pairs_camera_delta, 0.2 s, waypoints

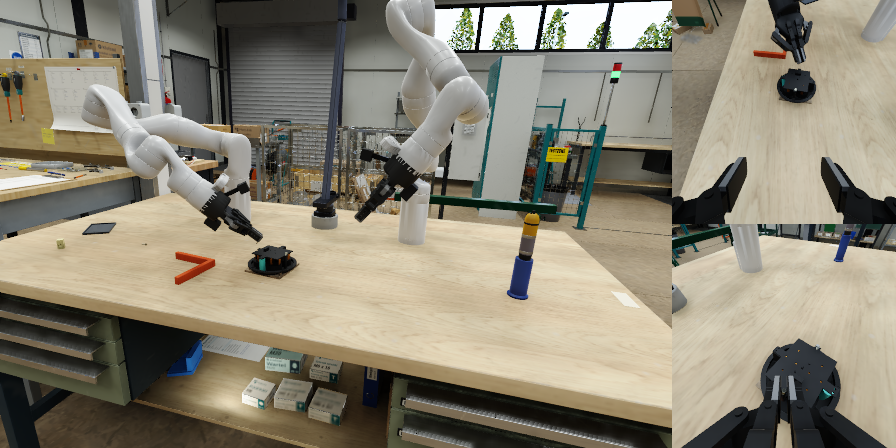R -223 25 988, 72 60 35, 21 29 -93, 6. L 68 -31 843, -62 69 38, 26 -27 93, 76. Camera 410, 3 -96 -29

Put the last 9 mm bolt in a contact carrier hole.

R: position x=+4 y=+4 z=+2 rotation rx=+0.0 ry=-0.5 rz=-0.1 grip=-6 | L: position x=+0 y=+0 z=+0
